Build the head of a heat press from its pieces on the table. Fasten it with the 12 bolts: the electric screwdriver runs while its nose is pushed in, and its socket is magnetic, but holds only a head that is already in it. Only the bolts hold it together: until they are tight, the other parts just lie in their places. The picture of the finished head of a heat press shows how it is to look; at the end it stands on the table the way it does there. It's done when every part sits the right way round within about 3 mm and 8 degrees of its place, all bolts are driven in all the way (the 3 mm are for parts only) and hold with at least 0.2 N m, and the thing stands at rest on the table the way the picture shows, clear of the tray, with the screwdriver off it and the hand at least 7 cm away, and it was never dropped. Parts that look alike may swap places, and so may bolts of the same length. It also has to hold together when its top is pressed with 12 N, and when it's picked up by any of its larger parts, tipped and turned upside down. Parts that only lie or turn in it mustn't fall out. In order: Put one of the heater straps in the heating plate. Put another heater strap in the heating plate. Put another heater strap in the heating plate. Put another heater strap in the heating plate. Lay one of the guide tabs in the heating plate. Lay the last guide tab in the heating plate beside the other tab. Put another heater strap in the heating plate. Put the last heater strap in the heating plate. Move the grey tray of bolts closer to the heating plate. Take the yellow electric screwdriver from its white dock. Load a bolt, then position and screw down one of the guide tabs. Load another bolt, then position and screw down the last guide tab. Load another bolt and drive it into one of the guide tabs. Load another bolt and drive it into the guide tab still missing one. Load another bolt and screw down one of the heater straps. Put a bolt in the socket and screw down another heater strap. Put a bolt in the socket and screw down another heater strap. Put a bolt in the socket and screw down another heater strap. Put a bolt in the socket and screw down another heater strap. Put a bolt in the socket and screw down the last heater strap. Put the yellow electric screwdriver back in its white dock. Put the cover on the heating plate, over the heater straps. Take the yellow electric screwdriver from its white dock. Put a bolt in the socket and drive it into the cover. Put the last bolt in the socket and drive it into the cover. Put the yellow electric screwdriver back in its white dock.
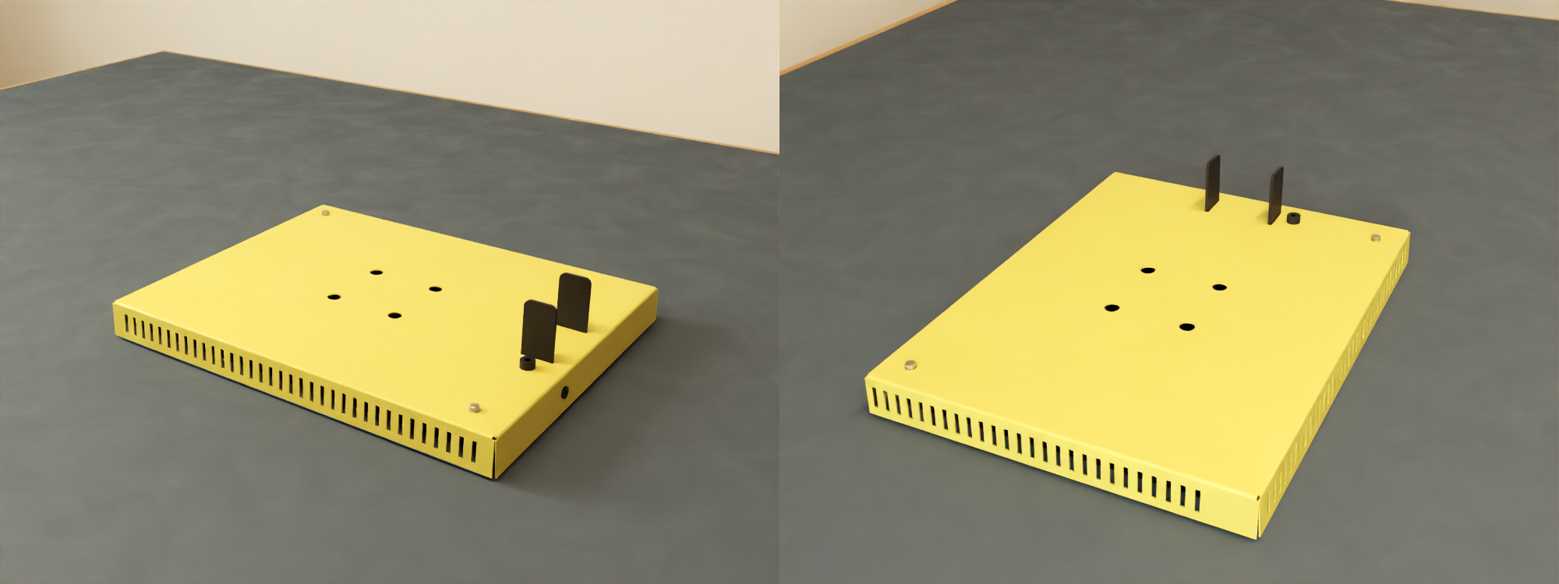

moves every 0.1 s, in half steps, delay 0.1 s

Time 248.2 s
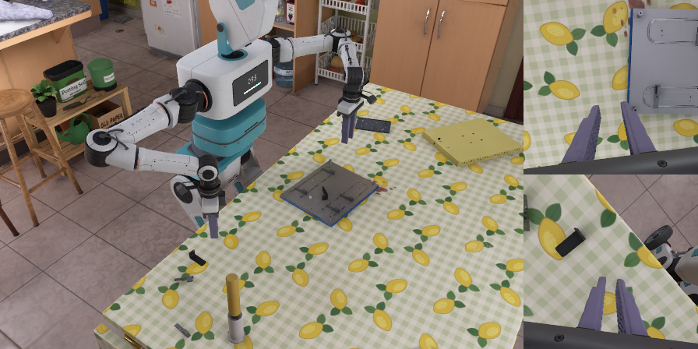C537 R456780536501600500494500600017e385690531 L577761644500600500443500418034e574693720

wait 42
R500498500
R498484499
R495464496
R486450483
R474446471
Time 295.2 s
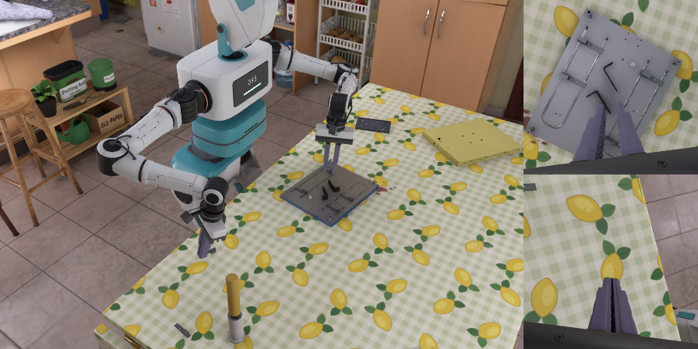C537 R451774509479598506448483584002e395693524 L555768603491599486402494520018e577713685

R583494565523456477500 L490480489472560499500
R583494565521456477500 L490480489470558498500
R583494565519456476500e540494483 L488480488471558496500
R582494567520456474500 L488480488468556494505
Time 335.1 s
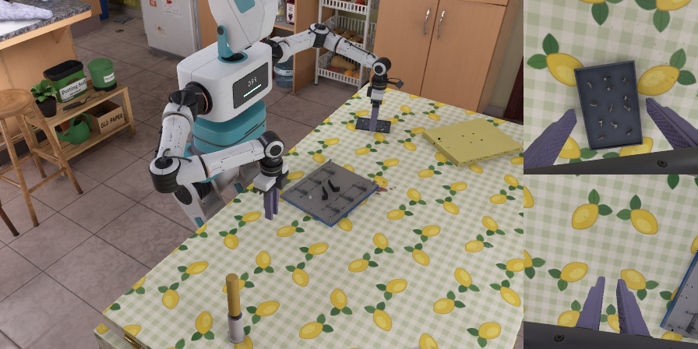C537 R502762537501600499554501584020e432701514 L618785712500600500472500404114e555699747

L502514501
L500510500
hold
hold
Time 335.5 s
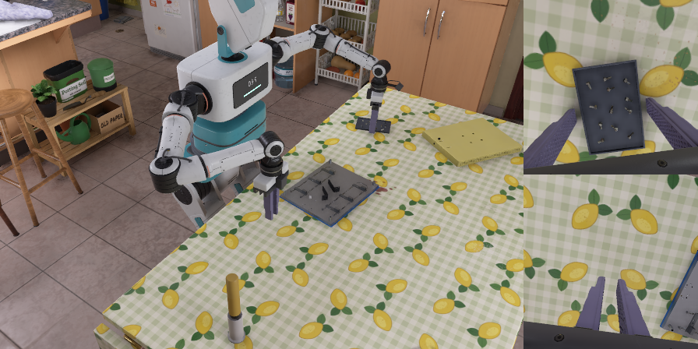C537 R502762537501600499554501584020e432701514 L618788712500600500472500404114e555699747

L501500498500500500460
L501500498500500500460
L500500500500500500460
hold
hold
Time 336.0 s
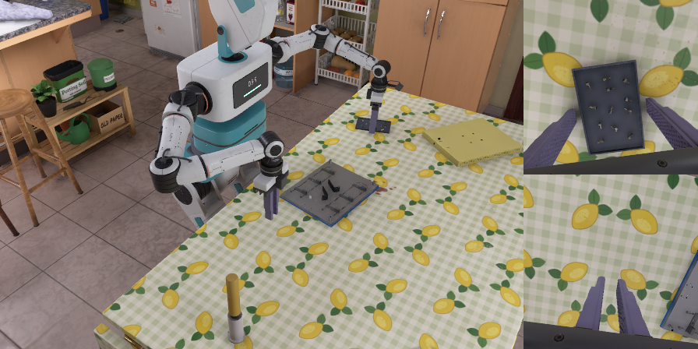C537 R502762537501600499554501584020e432701514 L618788712500600500472500404114e555699747

L500500500500500500460
L500500500500500500490
L500500500500500500490
L500500500500500500490
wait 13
L500486500
L498468499
L498448486
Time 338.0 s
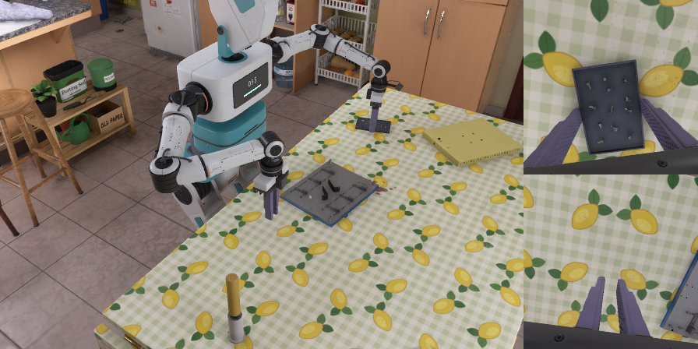C537 R502762537501600499554501584020e432701514 L617787712499600500471500404096e555699747

L494438469
L490454448
L486476433
L483490425e522508479
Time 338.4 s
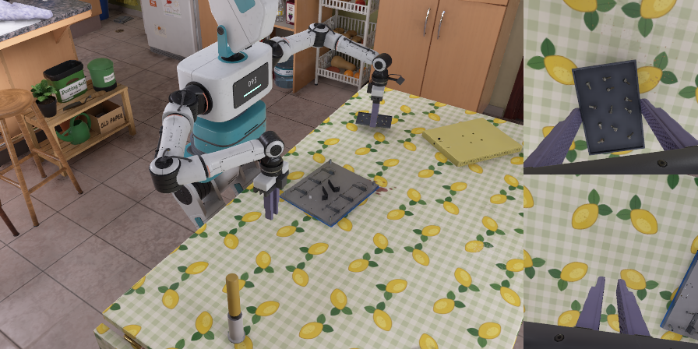C537 R502762537501600499554501584020e432701514 L616778706500600501472500404096e555698747

L483494425
L484494423
L483494420
L484494418
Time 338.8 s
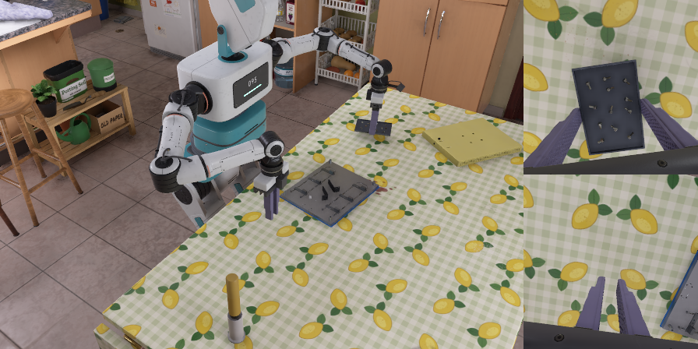C537 R502762537501600499554501584020e432701514 L612777689500600501472501404096e560701742

L483496420
L482496422e529512460
L483496425
L485496425
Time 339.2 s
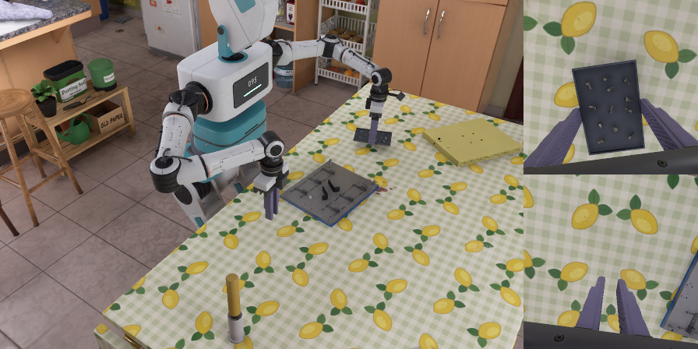C537 R502762537501600499554501584020e432701514 L608778672500600501472501404096e566705733

L486496428
L487508440
L488524458
L491532476
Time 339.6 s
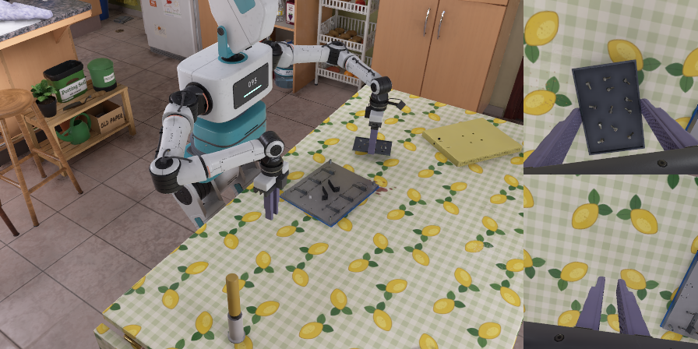C537 R502762537501600499554501584020e432701514 L605779656500600501472500404096e571709723

L498528490
L499516497
L498502499
hold
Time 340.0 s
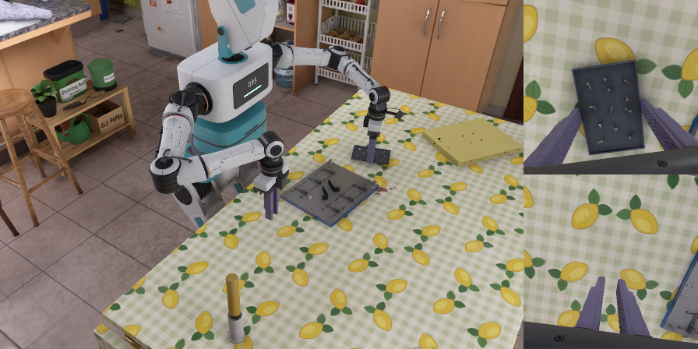C537 R502762537501600499554501584020e432701514 L604786653500600500472500404096e572712721

hold
L500494500
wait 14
L498496499
L499498497
L499498497
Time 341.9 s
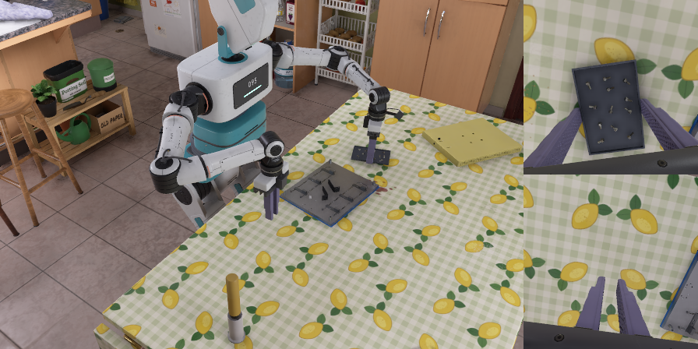C537 R502762537501600499554501584020e432701514 L604786653500600500472500404096e571712721

L500500500
hold
L500496500
hold
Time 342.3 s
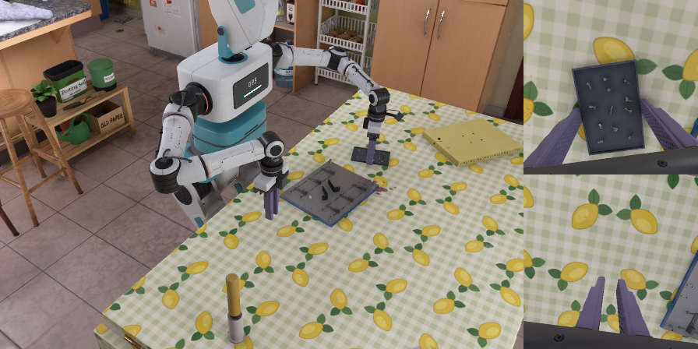C537 R502762537501600499554501584020e432701514 L604787653500600500472500404096e572712720

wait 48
L500500500500500500518
hold
hold
hold
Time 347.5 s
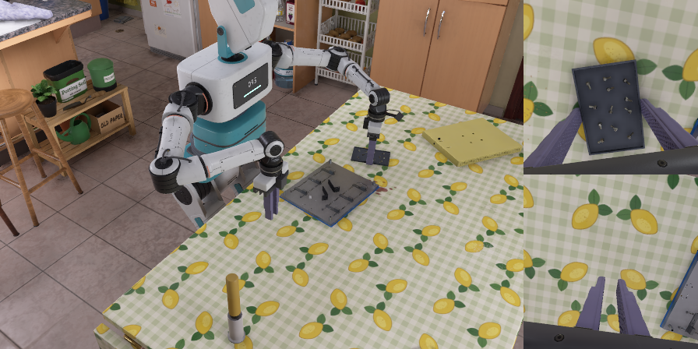C537 R502762537501600499554501584020e432701514 L604787653500600500472500404096e572712720

hold
hold
R498496495501498503505 L497494501
R492488479500494504500 L497476501
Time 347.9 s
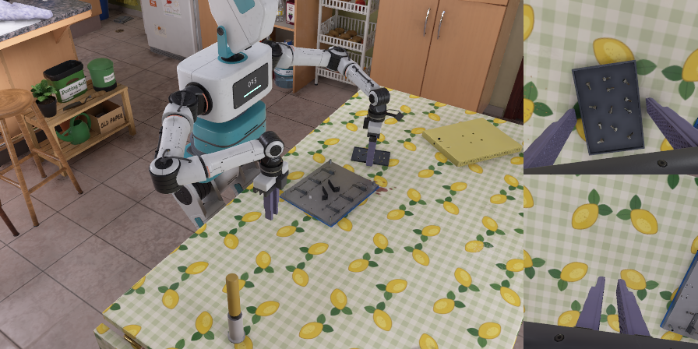C537 R502762537501600499554501584020e432701514 L604787653500600500472500404114e572712720

R487474459498488504506 L507458503500496504460
R479458438497482507500 L525452509503488519460
R477448424496476509510 L538460513505480528460
R477446420498474510500 L542488514508478532500
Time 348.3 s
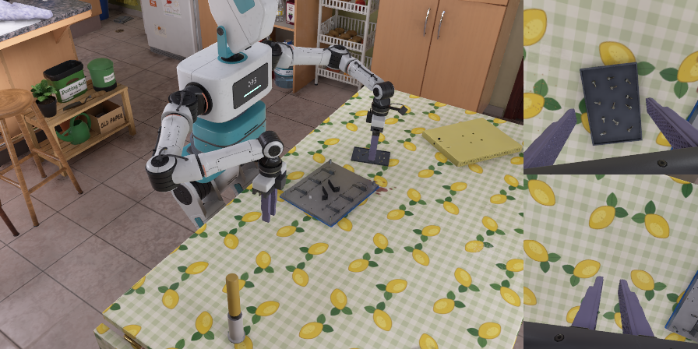C537 R499756529497600498546503589026e429699514 L607780654494600501476499403114e573710718

R476444417497474512504 L534514513508482527500
R478442416497474512500e503468499 L518532508504490515460
R480444417497474512504e504454500 L507534503503496503460
R476446417497474512500e504446502 L502520501501500498460e501506498
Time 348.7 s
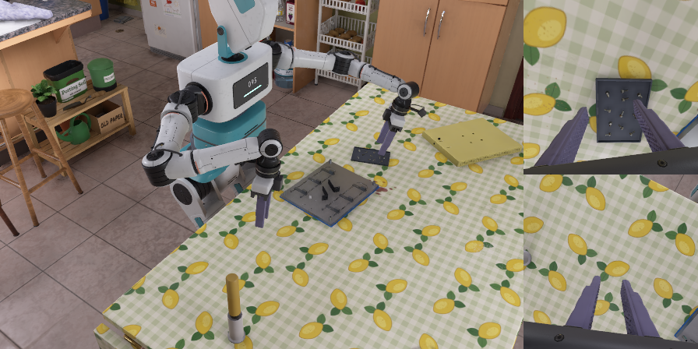C537 R494744511490599496527507596034e428693514 L614781656474596503489500401074e576711706

R474450416497474512505e505448504 L500508500501500498460
R472452411498474514500e508452506 L501500503501500498460
R473456409498472514504e516448507 L502496501
R473464407498470514500e522448510 L500500500500500500460
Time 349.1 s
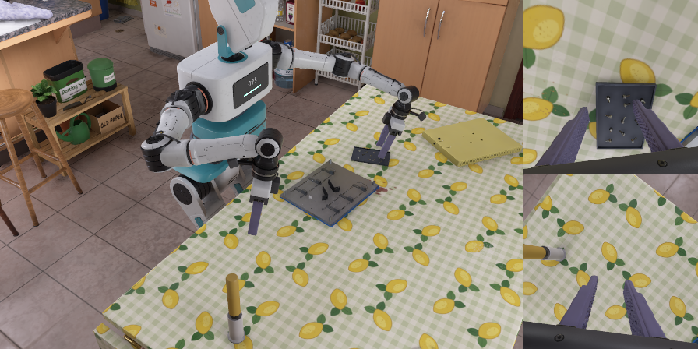C537 R488732492482598492507509599043e430682514 L614783656474597503489501401061e576712705

R477470404500470515505e531458509 L500502500500500500469
R475472404500470515500
R471478404500470515505
R469484403502470516500
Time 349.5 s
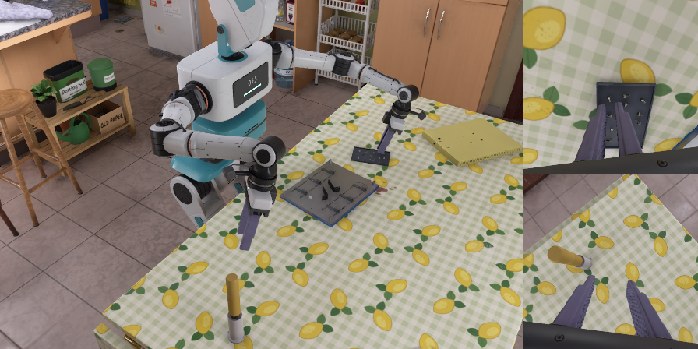C537 R482725471474596488484507598052e436673516 L614783656475597503489500401007e576711705

R472488406502472516503
R475500419502476516500
R484518438500480511500
R493548462499488506500
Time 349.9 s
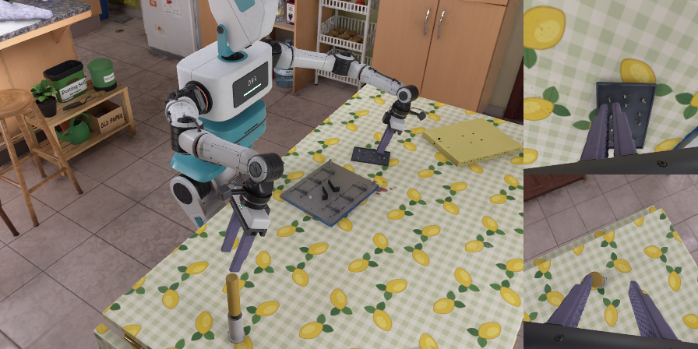C537 R475722452466593486464501593060e450673518 L614783656475597503489501401007e576712705

R499572482498494504500
R503582493
R503582497
R506582496
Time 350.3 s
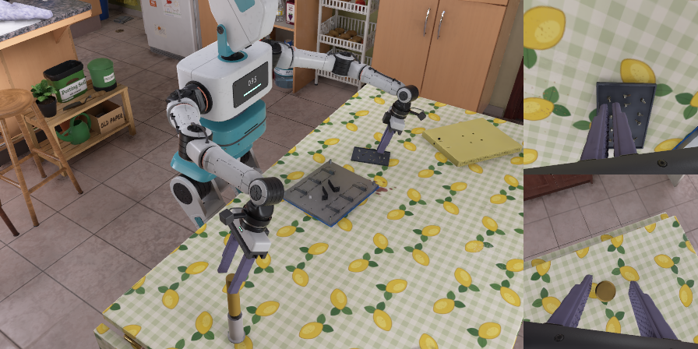C537 R474733447464592484459500591060e452680517 L614783656475597503489501401007e576712705

R506576496
R503560497
R503538499
R502518501
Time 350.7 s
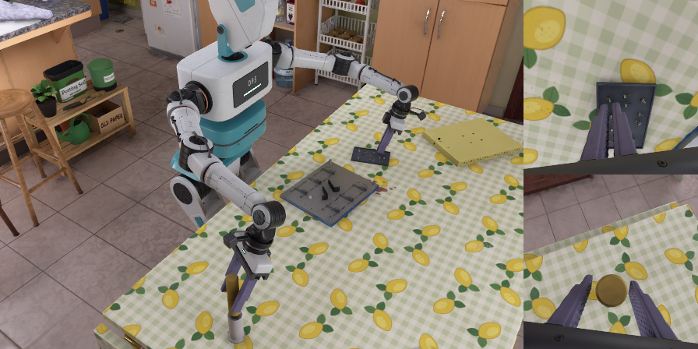C537 R475752446464592483459500591060e452687516 L614783656475597503489501401007e576712705

hold
hold
hold
hold
hold
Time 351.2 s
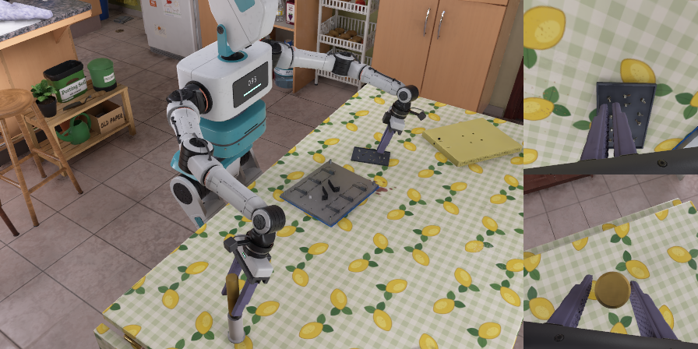C537 R475754446464592483459501591060e452688516 L614783656475597503489501401007e576712705

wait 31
R500500496 L500506500
R501500494 L500512500
R502500495 L500514500
L500512500
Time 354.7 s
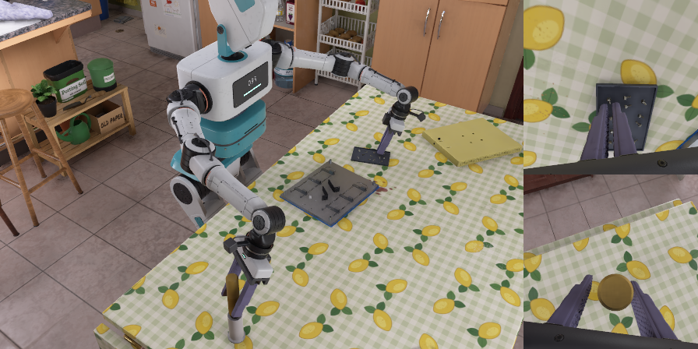C537 R475754445464592483459501591060e454688516 L614785656475597503489501401007e576712705

L500508500
hold
R500502500500500500460
R500500500500500500460
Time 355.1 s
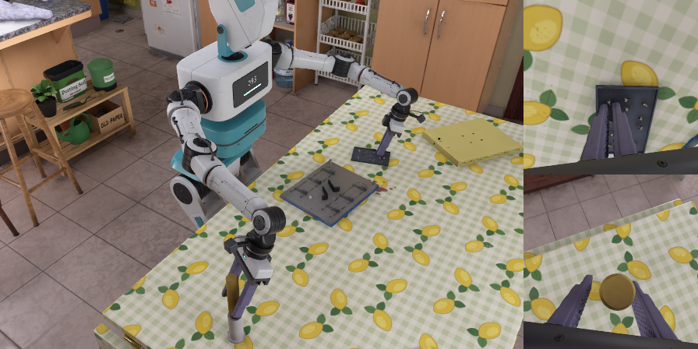C537 R475754445464592483459501591060e455688517 L614786656475597503489501401007e576713705

R500500500500500500460
hold
R500500500500500500462
hold
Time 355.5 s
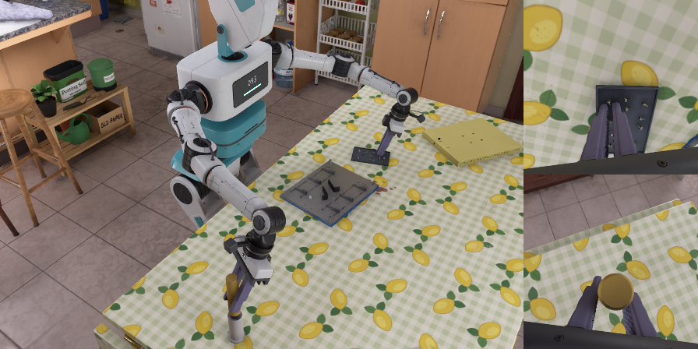C537 R475754445464592484459500591031e455688517 L614786656475597503489500401007e576713705

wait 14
L500502500500500500493
hold
hold
hold
hold
hold
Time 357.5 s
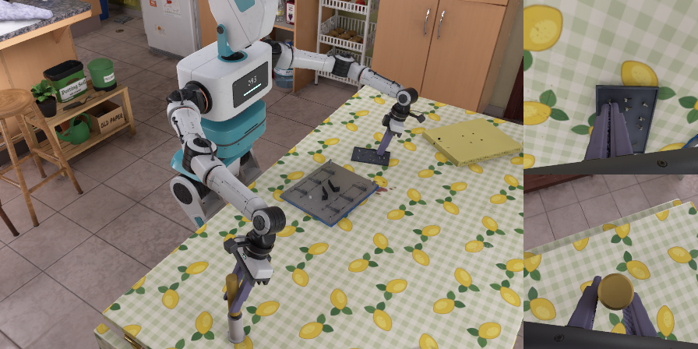C537 R475754445464592484459500591031e455688517 L614786656475597503489500401001e576713705

L500500500
L500496500
L501490498
L501484498
L501486498
